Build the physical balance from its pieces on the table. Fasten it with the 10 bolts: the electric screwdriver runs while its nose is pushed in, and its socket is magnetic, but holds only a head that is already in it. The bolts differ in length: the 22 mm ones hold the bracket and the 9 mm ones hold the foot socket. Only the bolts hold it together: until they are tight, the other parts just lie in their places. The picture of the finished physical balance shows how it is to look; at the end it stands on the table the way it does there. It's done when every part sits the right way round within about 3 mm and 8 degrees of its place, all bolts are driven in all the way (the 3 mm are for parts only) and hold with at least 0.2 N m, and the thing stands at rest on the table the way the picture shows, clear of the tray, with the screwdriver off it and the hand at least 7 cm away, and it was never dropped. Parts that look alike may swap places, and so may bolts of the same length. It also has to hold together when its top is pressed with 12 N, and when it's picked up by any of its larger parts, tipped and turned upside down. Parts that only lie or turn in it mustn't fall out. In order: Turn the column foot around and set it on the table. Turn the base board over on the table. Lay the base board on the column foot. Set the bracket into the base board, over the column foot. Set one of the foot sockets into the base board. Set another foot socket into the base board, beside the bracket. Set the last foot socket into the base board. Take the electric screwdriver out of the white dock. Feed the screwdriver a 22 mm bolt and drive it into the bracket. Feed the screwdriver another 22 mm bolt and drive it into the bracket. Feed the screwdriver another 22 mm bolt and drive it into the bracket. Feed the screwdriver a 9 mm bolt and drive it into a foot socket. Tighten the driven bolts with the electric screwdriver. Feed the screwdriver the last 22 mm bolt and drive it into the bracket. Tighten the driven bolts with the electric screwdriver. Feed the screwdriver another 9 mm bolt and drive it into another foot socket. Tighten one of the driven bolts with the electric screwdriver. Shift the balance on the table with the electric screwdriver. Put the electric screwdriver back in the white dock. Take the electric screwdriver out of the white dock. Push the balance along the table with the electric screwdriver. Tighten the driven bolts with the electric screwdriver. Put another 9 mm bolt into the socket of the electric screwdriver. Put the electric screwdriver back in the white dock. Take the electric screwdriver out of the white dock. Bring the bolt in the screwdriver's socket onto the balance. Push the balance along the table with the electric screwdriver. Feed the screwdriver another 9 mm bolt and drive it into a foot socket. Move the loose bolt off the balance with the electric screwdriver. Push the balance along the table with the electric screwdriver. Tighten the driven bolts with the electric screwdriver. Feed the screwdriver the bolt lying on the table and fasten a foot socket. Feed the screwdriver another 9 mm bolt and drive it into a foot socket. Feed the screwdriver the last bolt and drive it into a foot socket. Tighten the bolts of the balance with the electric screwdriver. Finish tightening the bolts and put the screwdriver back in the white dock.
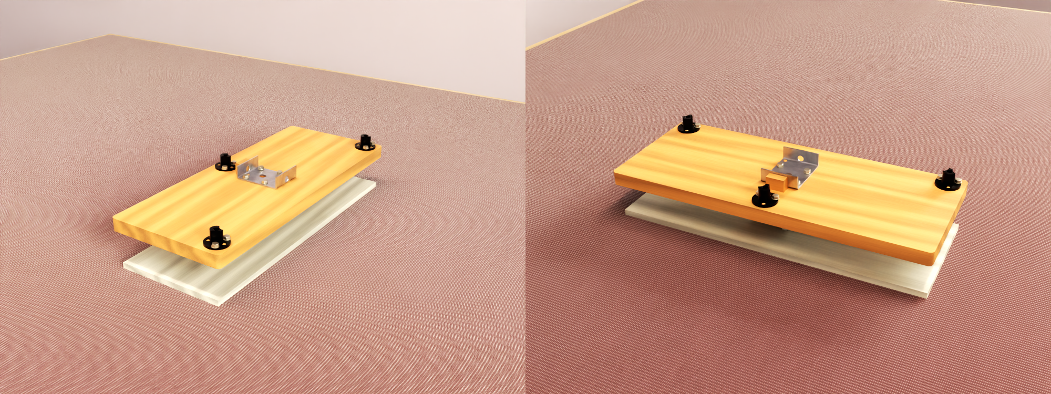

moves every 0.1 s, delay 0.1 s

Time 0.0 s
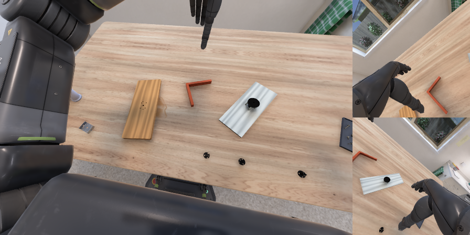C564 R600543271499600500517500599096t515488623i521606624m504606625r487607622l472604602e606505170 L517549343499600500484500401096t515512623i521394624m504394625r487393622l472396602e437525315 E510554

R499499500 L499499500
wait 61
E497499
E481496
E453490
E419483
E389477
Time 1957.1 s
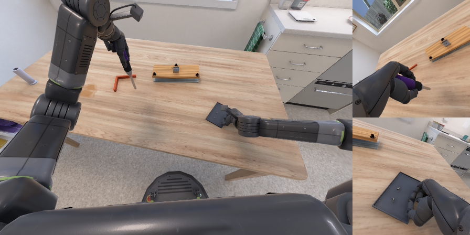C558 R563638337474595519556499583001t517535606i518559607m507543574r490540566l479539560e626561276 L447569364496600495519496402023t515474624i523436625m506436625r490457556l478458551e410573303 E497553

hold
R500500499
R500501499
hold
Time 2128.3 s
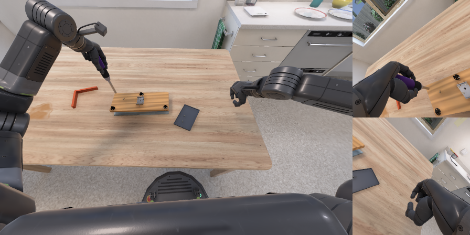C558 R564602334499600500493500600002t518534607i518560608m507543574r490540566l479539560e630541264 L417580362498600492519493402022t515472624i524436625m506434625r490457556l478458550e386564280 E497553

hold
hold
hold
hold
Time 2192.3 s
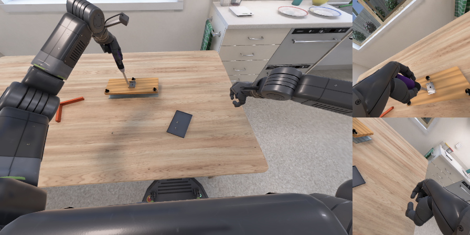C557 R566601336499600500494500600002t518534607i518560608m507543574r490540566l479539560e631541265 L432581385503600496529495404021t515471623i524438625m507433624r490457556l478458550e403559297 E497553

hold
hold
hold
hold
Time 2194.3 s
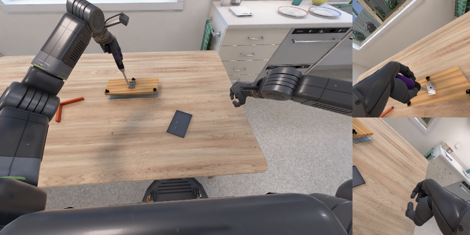C557 R566601336499600500494500600002t518534607i518560608m507543574r490540566l479539560e631541265 L432581385503600496529495404021t516471623i524438625m507433624r490457556l478458550e403559297 E497553

hold
hold
hold
hold
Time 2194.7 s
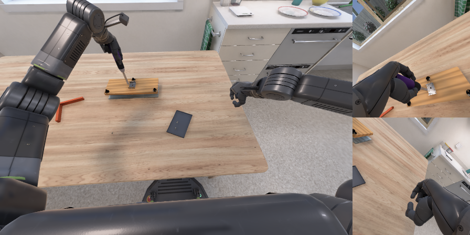C557 R566601336499600500494500600002t518534607i518560608m507543574r490540566l479539560e631541265 L432581385503600496529495404021t516471623i524438625m507433624r490457556l478458550e403559297 E497553

hold
hold
hold
hold
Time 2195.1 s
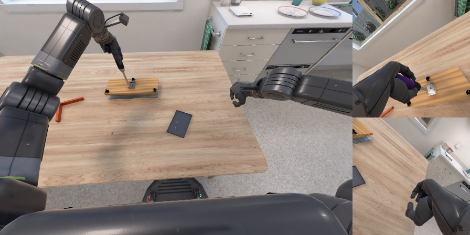C557 R566601336499600500494500600002t518534607i518560608m507543574r490540566l479539560e631541265 L432581385503600496529495404021t516471623i524438625m507433624r490457556l478458550e403559297 E497553

hold
hold
L500498498m499514494
L500497496
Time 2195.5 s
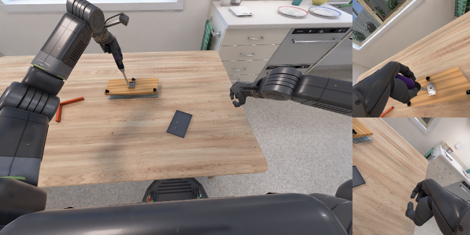C557 R566601336499600500494500600002t518534607i518560608m507543574r490540566l479539560e631541265 L432581385503600496529495404021t516471623i524438625m507433624r490457556l478458550e403559297 E497553

L500496494
L500497493500499500500
L501498492
L501499494
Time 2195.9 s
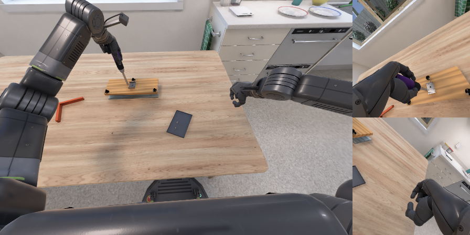C557 R566601336499600500494500600002t518534607i518560608m507543574r490540566l479539560e631541265 L432580383503600496530495405021t516471623i524438625m506433624r490457556l478458550e402560297 E497553

L500499497
hold
L500499499
hold
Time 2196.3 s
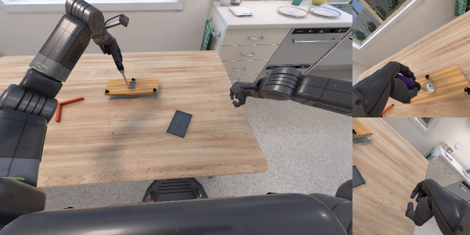C557 R566601336499600500494500600002t518534607i518560608m507543574r490540566l479539560e631541265 L432581383503600496530495405021t516471623i524438625m506433624r490457556l478458550e402560296 E497553

hold
hold
hold
hold
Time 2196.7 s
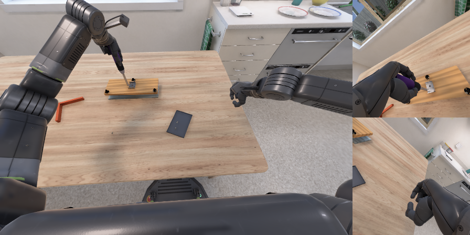C557 R566601336499600500494500600002t518534607i518560608m507543574r490540566l479539560e631541265 L432581383503600496530495405021t516471623i524438625m506433624r490457556l478458550e402560296 E497553

hold
hold
hold
hold
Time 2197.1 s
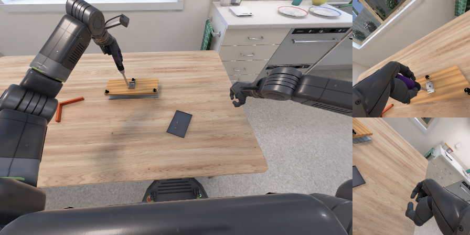C557 R566601336499600500494500600002t518534607i518560608m507543574r490540566l479539560e631541265 L432581383503600496530495405021t516471623i524438625m506433624r490457556l478458550e402560296 E497553

hold
hold
hold
hold
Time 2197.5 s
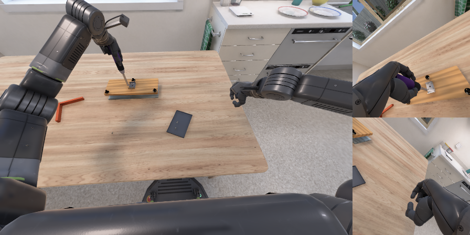C557 R566601336499600500494500600002t518534607i518560608m507543574r490540566l479539560e631541265 L432581383503600496530495405021t516471623i524438625m506433624r490457556l478458550e402560296 E497553

hold
hold
hold
hold
